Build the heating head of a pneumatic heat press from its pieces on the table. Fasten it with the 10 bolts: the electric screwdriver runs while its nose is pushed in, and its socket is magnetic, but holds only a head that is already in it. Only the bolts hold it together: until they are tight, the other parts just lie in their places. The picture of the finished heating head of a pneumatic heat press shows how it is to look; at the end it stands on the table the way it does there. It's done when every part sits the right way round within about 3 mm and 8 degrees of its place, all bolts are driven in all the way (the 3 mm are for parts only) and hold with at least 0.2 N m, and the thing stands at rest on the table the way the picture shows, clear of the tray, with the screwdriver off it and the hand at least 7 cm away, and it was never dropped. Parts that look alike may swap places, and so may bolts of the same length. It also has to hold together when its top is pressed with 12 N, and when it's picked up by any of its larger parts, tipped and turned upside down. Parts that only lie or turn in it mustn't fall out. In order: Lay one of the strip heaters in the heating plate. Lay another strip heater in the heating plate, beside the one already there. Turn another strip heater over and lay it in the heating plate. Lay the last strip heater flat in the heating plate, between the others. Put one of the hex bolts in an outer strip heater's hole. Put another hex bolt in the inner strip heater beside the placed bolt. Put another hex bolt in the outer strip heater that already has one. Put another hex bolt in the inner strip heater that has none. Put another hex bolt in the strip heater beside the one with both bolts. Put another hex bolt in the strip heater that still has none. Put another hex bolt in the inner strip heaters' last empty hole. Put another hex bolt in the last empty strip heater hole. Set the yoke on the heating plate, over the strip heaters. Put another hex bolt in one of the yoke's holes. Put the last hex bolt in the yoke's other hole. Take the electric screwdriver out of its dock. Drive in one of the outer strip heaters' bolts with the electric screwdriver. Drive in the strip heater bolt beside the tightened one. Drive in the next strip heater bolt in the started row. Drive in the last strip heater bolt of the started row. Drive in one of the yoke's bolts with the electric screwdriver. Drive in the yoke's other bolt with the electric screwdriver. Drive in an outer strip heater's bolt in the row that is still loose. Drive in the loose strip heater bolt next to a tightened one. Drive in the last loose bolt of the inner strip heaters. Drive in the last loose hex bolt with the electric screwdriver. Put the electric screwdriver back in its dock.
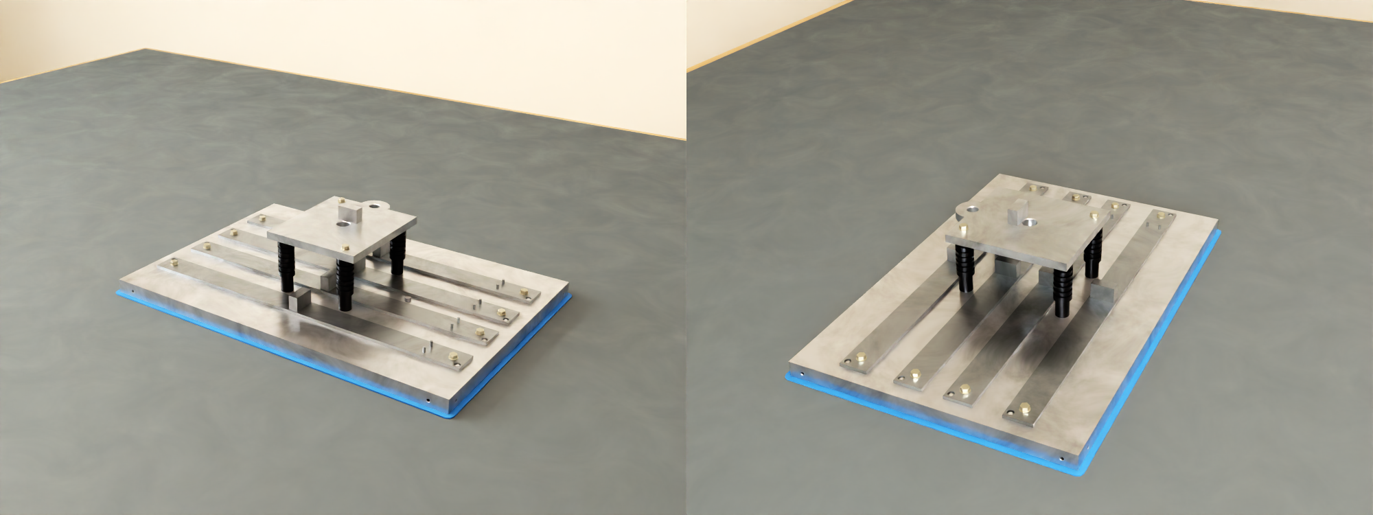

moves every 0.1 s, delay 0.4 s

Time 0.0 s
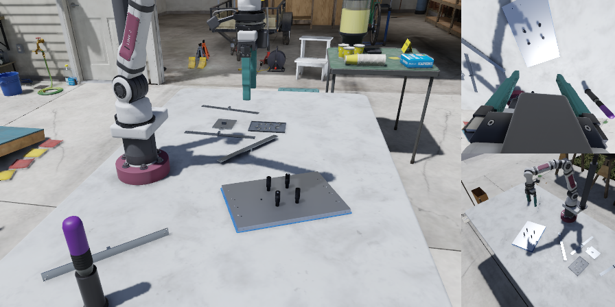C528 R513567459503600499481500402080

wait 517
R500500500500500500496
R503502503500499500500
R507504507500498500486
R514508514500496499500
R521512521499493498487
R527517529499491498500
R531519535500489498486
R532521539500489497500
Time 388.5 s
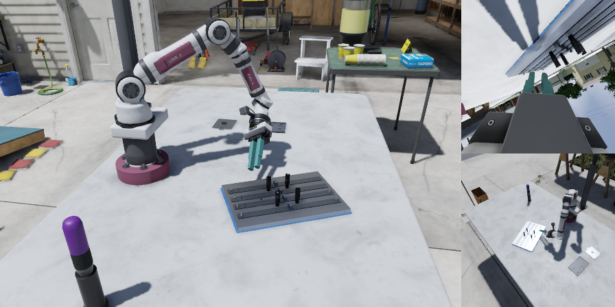C528 R519633487488554417568444453014

R525499546516517473500
R522500549517518475500
R519501552518520477500
R516502555519522479500
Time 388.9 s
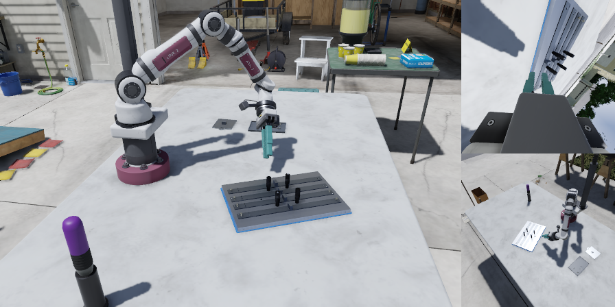C528 R531631502503568427529429435014

R514502557519523482500
R511503559520524485500
R509504560520524487500
R506505560519525489500
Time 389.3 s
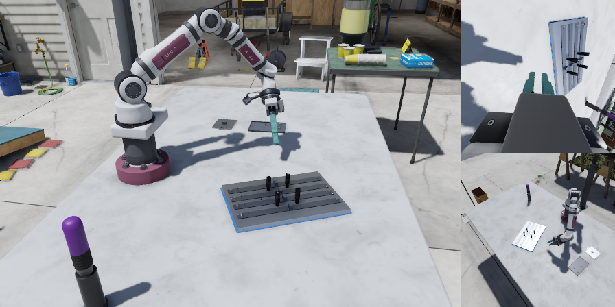C528 R539629522512581442484444419014

R503506560519525492500
R500507561518526495500
R497508561517526498500
R493508560516526500500
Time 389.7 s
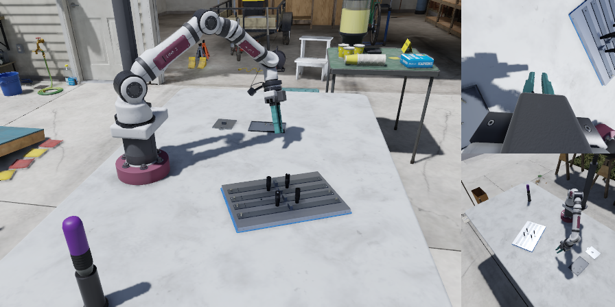C528 R542630545515591460446474420014

R490506559515525501500
R489507552513522503500
R490511543511519504500
R493514530508514503500
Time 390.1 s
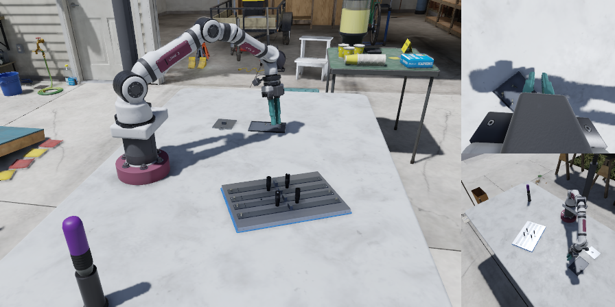C528 R541633567512596476421494439014

R495515518505508502500
R497512509503504501500
R499509503
hold
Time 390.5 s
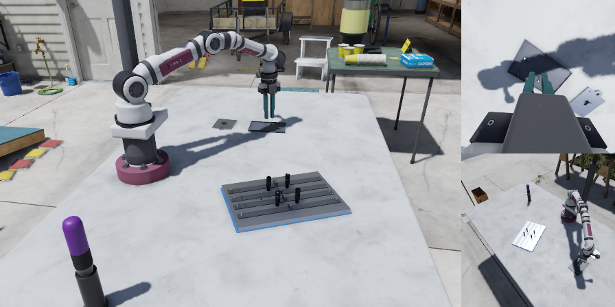C528 R536636590503600491405500470014

R501502500
hold
R500501500
hold
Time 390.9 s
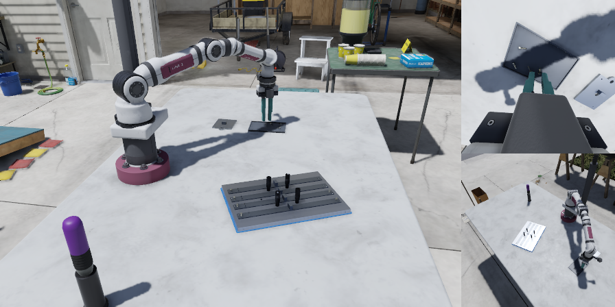C528 R534642597500600497402499481014

hold
hold
hold
hold
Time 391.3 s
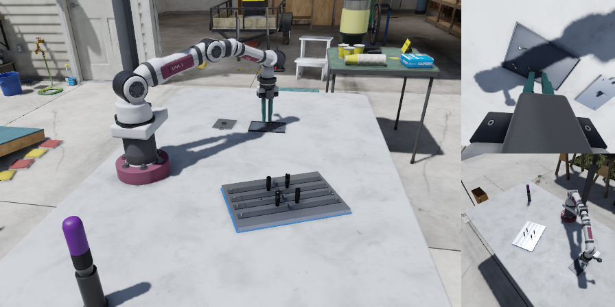C528 R534642597500600497402500481014

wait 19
R500500500500500500486
hold
R500501500
R500502500
R500502500
R500502500
R500502500
R500502500
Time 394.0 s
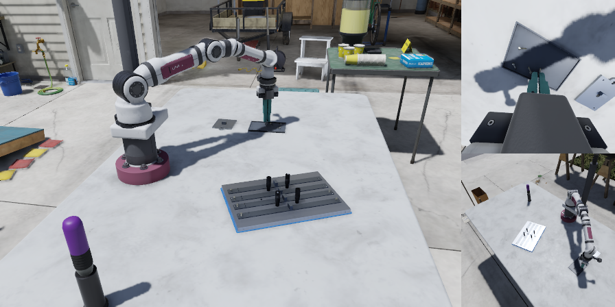C528 R534642597500600497402500481000

R500502500
R500503500
R500503500
R499502500500501500500
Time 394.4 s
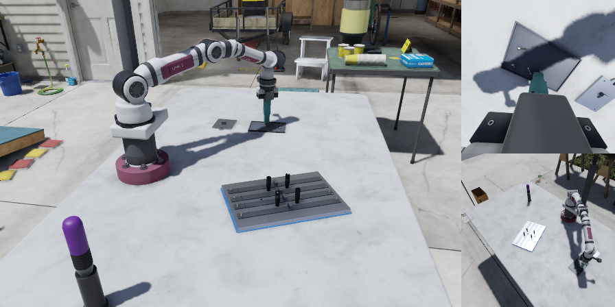C528 R534643596500600497402499481000

R497502499500503500500
R495501499500504500500
R494501499500504500500
R494501499500504500500
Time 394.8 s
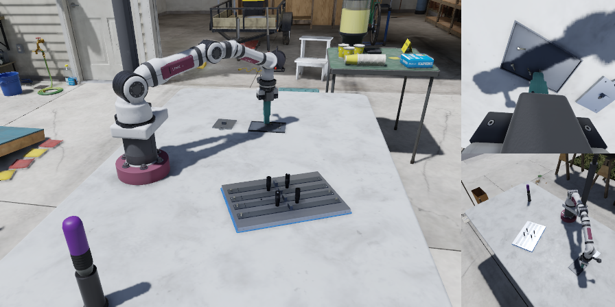C528 R534644597500600497402500481000

R494501499500504500500
R496500500
R499498500500501500514
R500497500497499500500
